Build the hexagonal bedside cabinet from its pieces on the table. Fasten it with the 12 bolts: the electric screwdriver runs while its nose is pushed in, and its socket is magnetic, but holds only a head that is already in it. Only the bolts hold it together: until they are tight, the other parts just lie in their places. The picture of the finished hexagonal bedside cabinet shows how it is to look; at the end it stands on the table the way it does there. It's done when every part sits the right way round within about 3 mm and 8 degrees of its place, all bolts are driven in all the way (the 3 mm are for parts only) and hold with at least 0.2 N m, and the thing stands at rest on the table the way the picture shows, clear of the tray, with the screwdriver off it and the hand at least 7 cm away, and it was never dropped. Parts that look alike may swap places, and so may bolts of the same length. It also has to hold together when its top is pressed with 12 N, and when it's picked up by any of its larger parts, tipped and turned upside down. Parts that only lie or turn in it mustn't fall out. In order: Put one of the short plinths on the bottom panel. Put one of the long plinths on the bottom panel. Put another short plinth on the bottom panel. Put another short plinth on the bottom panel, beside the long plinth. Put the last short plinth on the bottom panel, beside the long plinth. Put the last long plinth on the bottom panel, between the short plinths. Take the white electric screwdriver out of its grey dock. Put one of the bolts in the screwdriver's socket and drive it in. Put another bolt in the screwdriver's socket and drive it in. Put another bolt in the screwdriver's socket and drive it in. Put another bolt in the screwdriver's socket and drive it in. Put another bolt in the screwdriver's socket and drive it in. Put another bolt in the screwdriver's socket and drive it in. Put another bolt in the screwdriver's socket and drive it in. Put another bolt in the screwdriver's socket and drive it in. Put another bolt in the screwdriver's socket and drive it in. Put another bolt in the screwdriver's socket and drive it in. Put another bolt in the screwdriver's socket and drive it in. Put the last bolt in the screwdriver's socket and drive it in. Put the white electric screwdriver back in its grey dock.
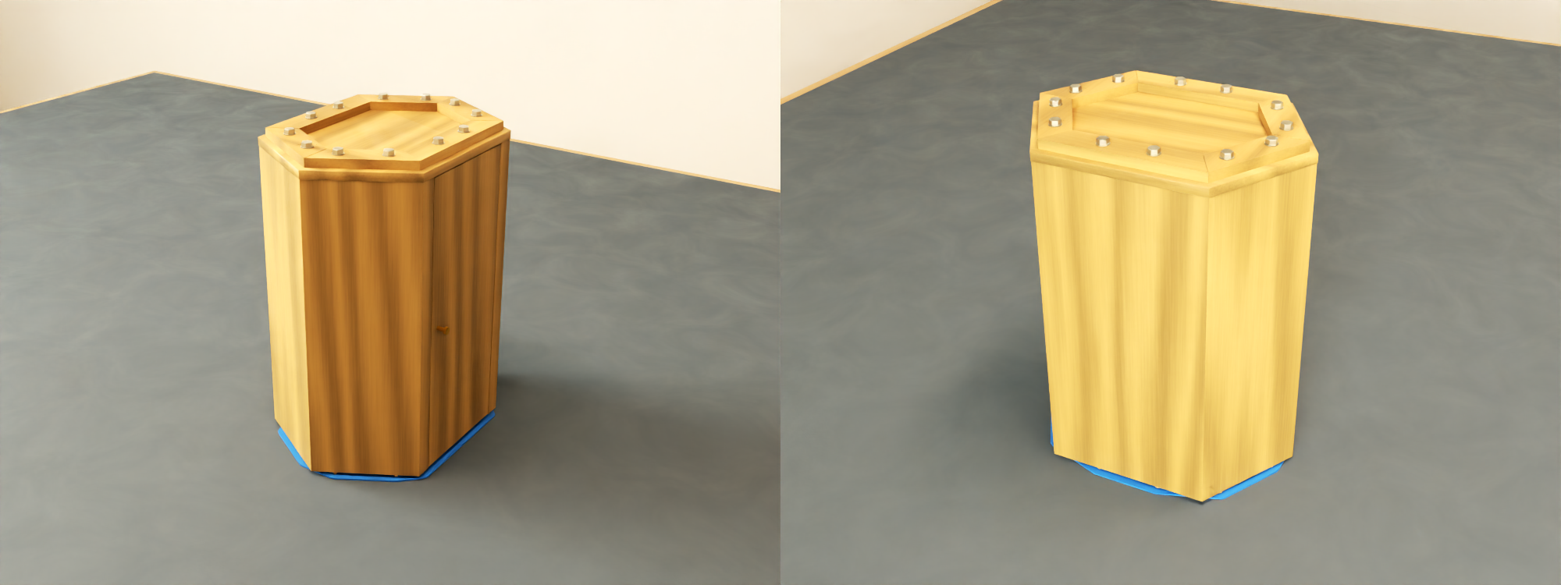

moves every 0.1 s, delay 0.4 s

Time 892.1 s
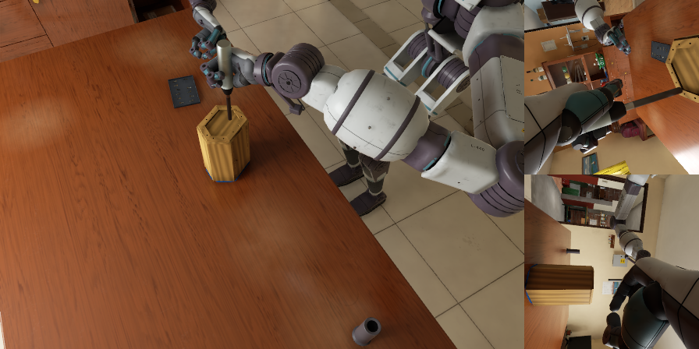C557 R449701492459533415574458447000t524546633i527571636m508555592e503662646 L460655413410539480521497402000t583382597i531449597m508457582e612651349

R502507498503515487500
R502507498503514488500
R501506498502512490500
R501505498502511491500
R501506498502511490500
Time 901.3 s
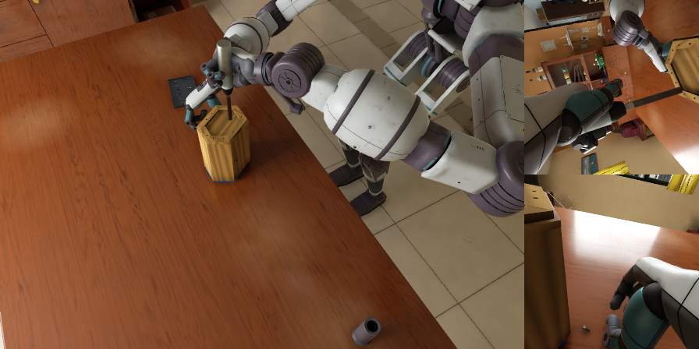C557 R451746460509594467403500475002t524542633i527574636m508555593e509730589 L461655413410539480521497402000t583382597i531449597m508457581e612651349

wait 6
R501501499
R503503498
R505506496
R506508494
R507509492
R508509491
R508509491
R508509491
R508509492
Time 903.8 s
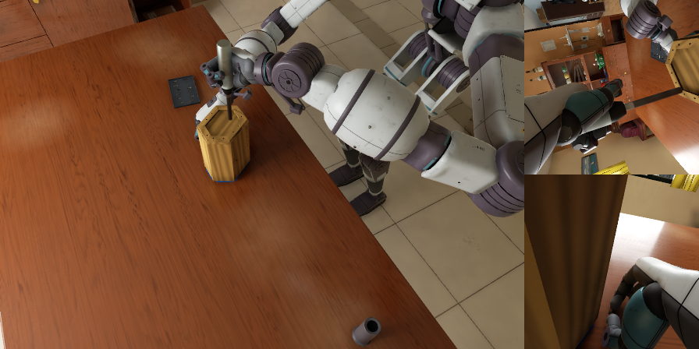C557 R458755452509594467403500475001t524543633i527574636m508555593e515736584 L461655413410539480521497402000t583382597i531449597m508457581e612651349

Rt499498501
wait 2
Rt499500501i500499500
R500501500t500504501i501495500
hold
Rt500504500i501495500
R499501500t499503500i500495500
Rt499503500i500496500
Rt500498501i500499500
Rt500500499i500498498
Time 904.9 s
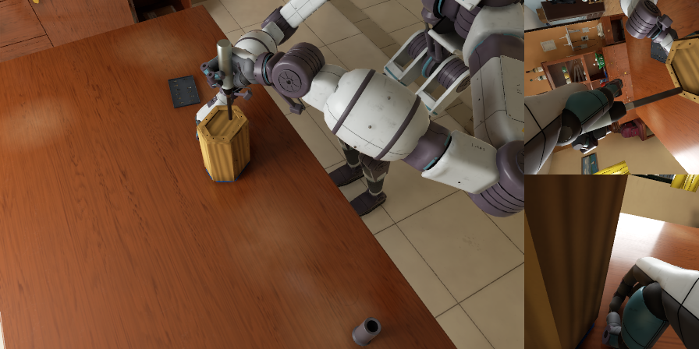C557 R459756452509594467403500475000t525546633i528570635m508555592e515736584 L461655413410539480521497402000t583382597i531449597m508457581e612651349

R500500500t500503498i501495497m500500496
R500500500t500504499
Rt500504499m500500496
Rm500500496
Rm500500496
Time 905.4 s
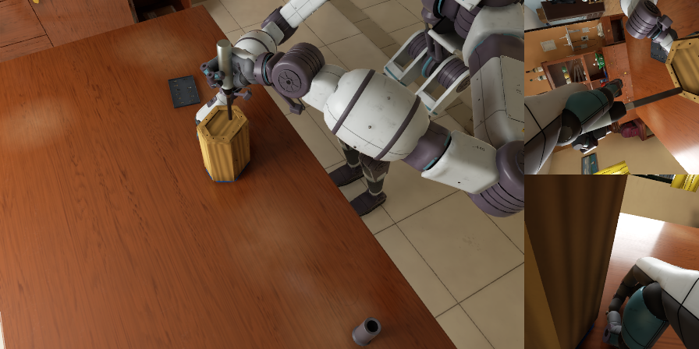C557 R458756452509594467403500475000t525548632i528566635m508555592e515736584 L461655413410539480521497402000t583382597i531449597m508457581e612651349

Rm500500496e525521484
Rm500500496
Rm500500496
Rm500500496
R499500501m500501497
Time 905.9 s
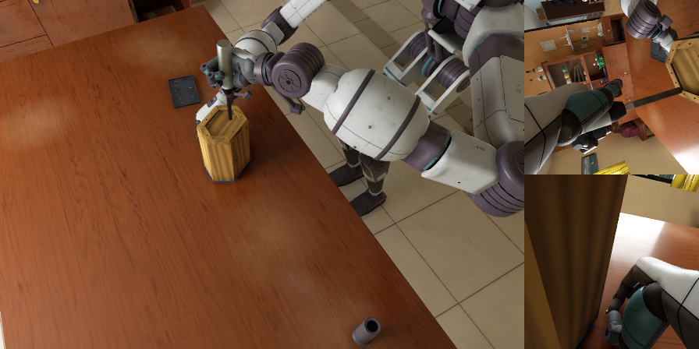C557 R458755452509594467403500475000t524549633i528565635m509555585e515736584 L461655413410539480521497402000t583382597i531449597m508457581e612651349

R497499502
R496499503
R495499504
R494499505
R490499506
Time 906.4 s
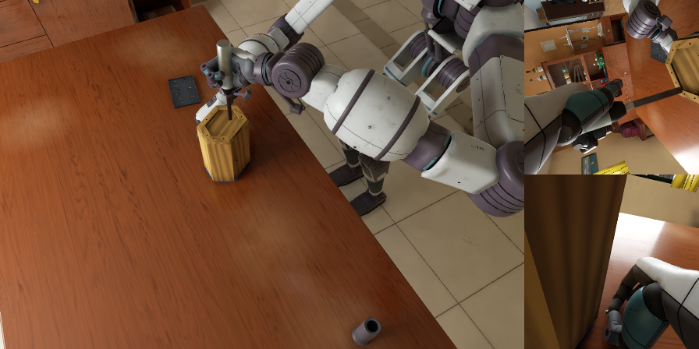C557 R458755453509594467403500475000t524549633i528565635m509556579e521741580 L461655413410539480521497402000t583382597i531449597m508457581e612651349

R487500507
R482500510
R478500513
R474499516
R471500517
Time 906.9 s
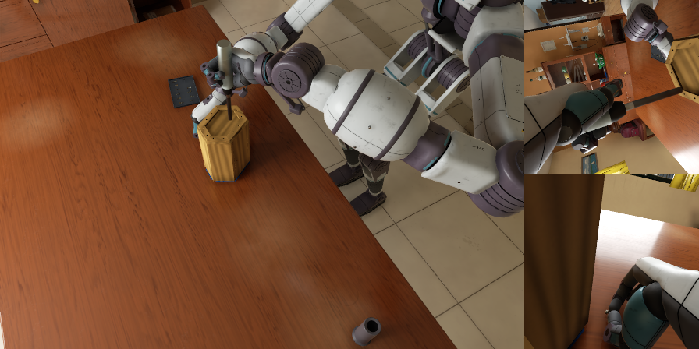C557 R454755455509594467403500475000t524549633i528565635m509556579e520740581 L461655413410539480521497402000t583382597i531449597m508457581e612651349

R471499518
R471499518e490489511
R470500518
R469500518
R470501517
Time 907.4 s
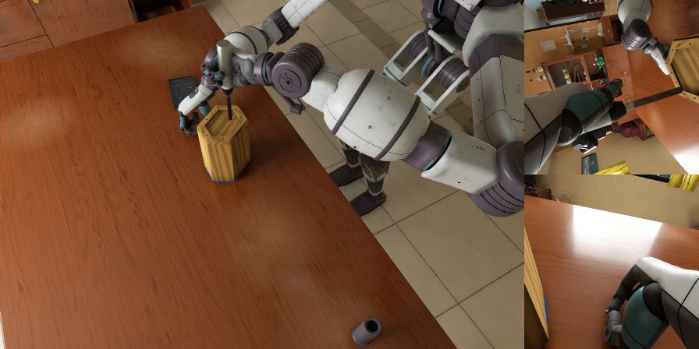C557 R442755462509594467403501475000t524549633i528565635m509556579e516737585 L461655413410539480521497402000t583382597i531449597m508457581e612651349

R470500517
R472500517t501504498
R473500518
R477500516
R483500512
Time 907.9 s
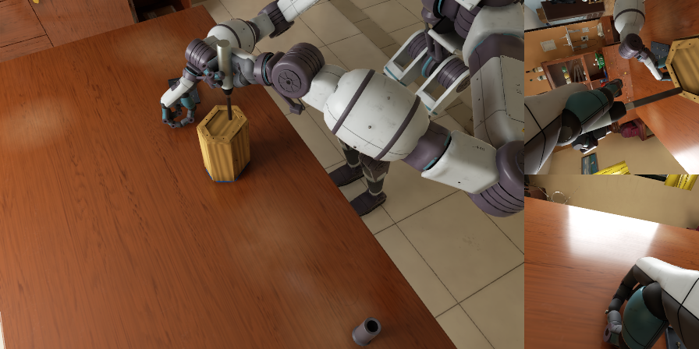C557 R426755471509594467403501474000t524549633i528565635m509556579e511732589 L461655413410539480521497402000t583382597i531449597m508457581e612651349

R489500507
R493501504t501503499i501497499
Rt500501500i500499500
Rt500499500i500501500
hold
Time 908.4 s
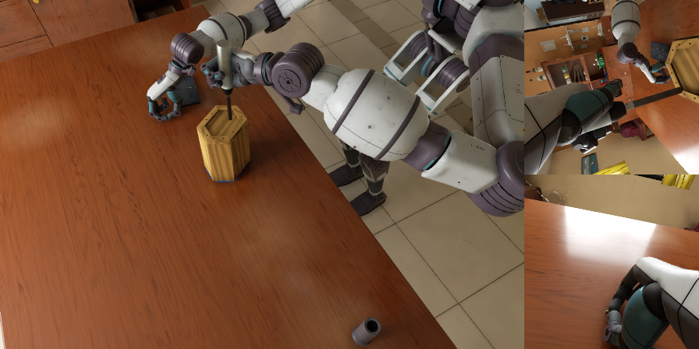C557 R414755478509594467403501474000t524549633i528565635m509556579e507728591 L461655413410539480521497402000t583382597i531449597m508457581e612651349

Rt500498500i500501500
Ri500502500
Rt499496500i499504500
Rt500492501i499507500m500499504
Rt500491501i499506500m500500507
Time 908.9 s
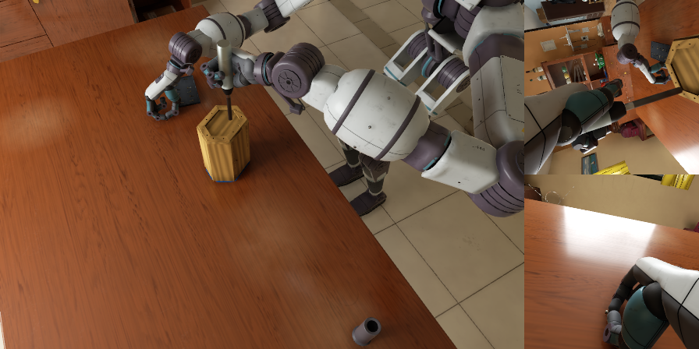C557 R413756479509594467403500475000t525548632i528566635m509556579e507727591 L461655413410539480521497402000t583382597i531449597m508457581e612651349

Rt500493501m500500507
Rt499495501m500500507
Rm500499506
Rm500499505
Rm500500502
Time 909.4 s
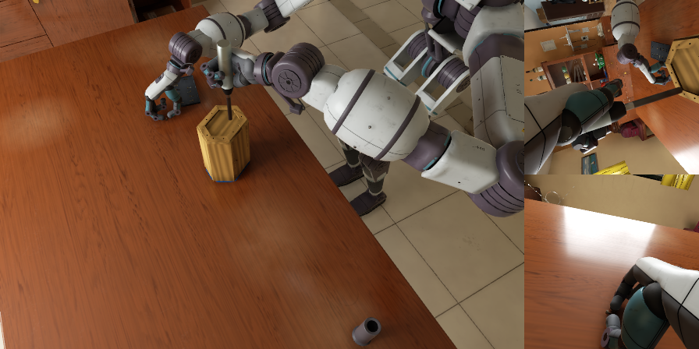C557 R413756479509594467403500475003t525541632i527573635m509555584e507727591 L461655413410539480521497402000t583382597i531449597m508457581e612651349

R500500500t500499502m500500502
R500498500
R500496500
R500492502t500500501
R499487505t500503499
R497483510t500504499e494491510
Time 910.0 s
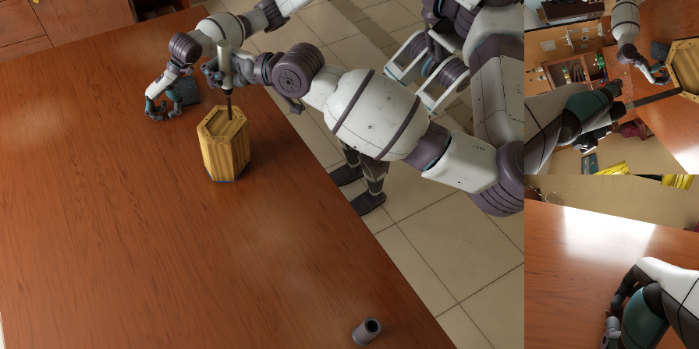C557 R413755479509594467403500475005t524539633i527574635m509554592e507727591 L461655413410539480521497402000t583382597i531449597m508457581e612651349

R496481513
R496481515
R497484513 Lm500496493
R497488511
R498492508
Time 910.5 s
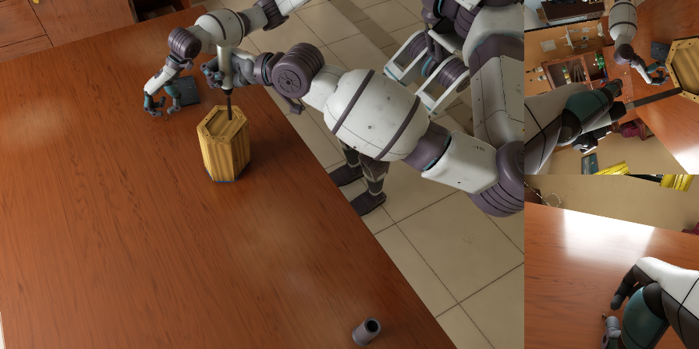C557 R413751481509594467403500475003t524540634i527574635m509554593e506726593 L461655413410539480521497402000t583382597i531449597m508457581e612651349

R499496504
hold
hold
hold
hold
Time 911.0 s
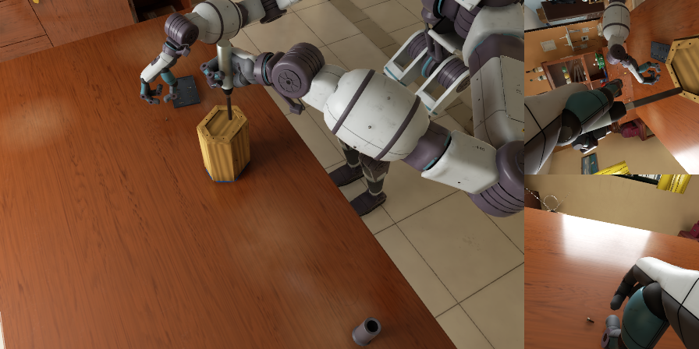C557 R411743487509594467403500475002t524542634i527574635m509554593e504722597 L461655413410539480521497402000t583382597i531449597m508457581e612651349

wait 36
R500500500500499501500
R500500500500496501500t500502499i500498500m500500499
R500499500501493501500t501504498i501496499m500499496
R500498499501489502500t501504498i501496498
R501498498501486503500t500504499i500497499m500500496
R501499498501483504500t499499501i499503501m500501503
R502499497501481504500i499503502m500500503
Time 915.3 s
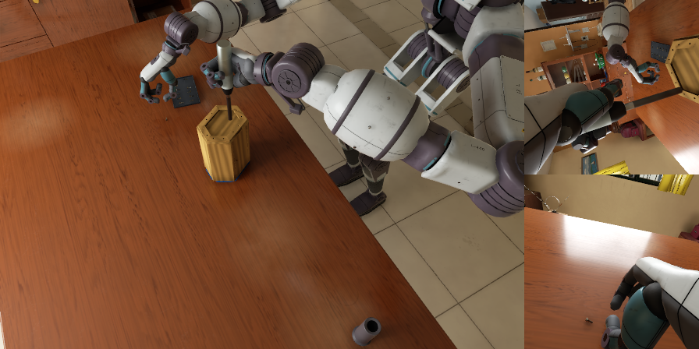C557 R411743487509594467404500472001t524542633i527573635m509554593e504722598 L461655413410539480521497402000t583382597i531449597m508457581e612651349

R502499497502481504500m500500503
R501499497502481504500m500500502
R501499497501481504500
R501500498501481503500
R501499497501481503500
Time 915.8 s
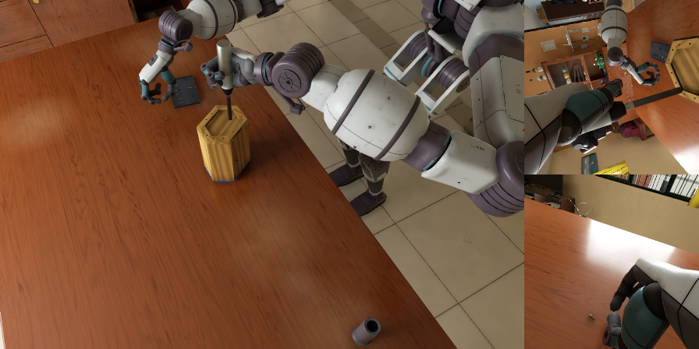C557 R412743486512595472414495449000t524545632i527572635m509554591e501717600 L461655413410539479521497402000t583382597i531449597m508457581e612651349

R501498497502481504500
R502498497502481504500
R502499497502481504500
R502500497501481503500
R502500498501481503500
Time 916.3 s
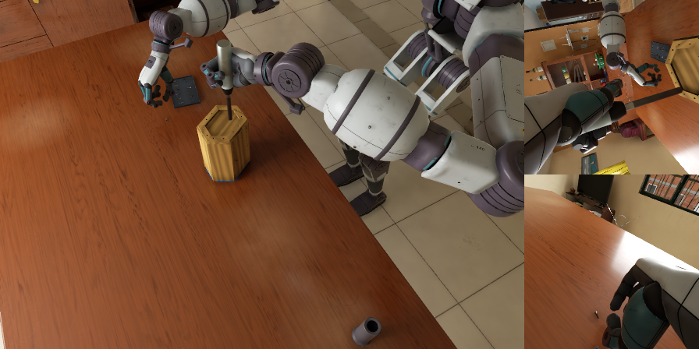C557 R412742485513597480437492423000t524544633i527573635m509554593e497713599 L461655413410539479521497402000t583382597i531449597m508457581e612651349

R502499498502481504500
R502498497502481504500
R502499496502481504500
R503499496502481503500
R503499497502481503500
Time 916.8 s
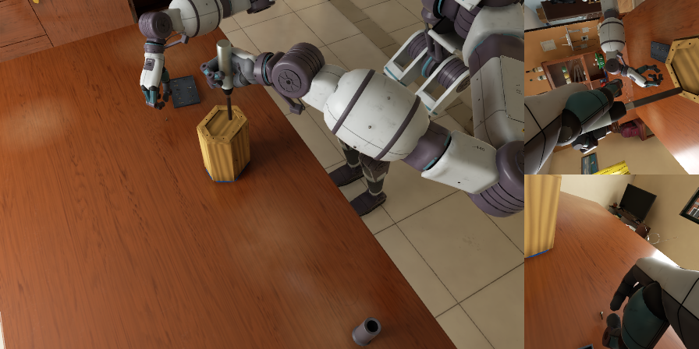C557 R413742484511598486467491406000t524544633i527573635m509554593e492710594 L461655413410539479521497402000t583382597i531449597m508457581e612651349

R502499497502481504500
R501499497502481504500
R501499497502481504500
R501499497503481504500
R503500497503481504500
